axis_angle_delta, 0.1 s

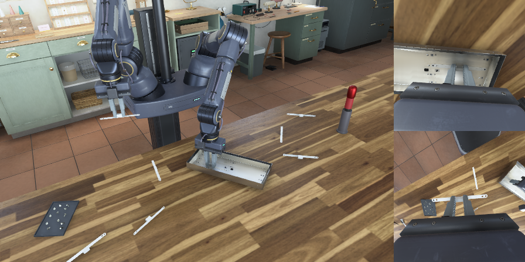R 345 -341 271, 0 0 -100, 34 94 0, 17. L 496 -60 24, 0 0 -100, -83 -55 0, 17. Base. Camera 1277 -508 742, -76 38 -53, 48 87 -6

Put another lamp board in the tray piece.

right position: 0.0 0.0 0.0; rotation: -1.00 0.02 -0.01 0.1; gripper: 1.4
left position: 0.0 0.0 -0.1; rotation: -0.97 -0.19 -0.12 0.1; gripper: 3.0
